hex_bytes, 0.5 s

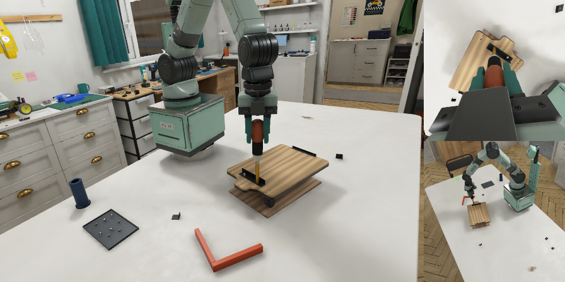R 100 285 634, -1 100 1, -99 -1 15, 34. Camera 517, -3 41 91, 100 8 0

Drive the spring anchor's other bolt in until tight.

7FC8007C3800800800FEE
